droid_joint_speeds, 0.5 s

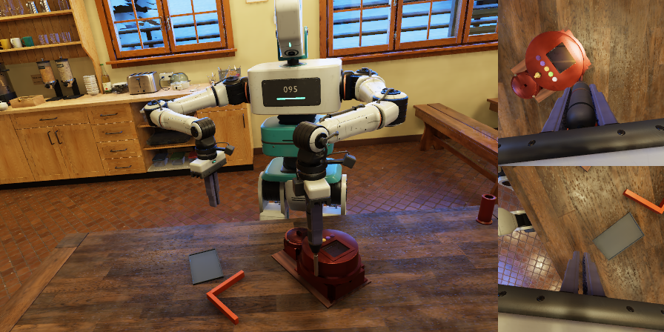R joints 79 55 -85 117 -98 89 -13, 399 -230 171, 0 0 -100, 96 -27 0, 7. L joints 89 15 -88 55 89 -92 -29, 590 127 214, -2 1 -100, 93 36 -2, 35. Torso joints 409. Base. Camera 1292 215 718, -87 -30 -40, -28 95 -10

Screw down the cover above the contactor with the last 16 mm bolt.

[0.00, 0.00, 0.00, 0.00, 0.00, 0.00, 0.00, 0.93, 0.01, 0.01, 0.01, 0.01, 0.00, -0.01, 0.00, 1.00, 0.000, 0.000, 0.000, 0.000]
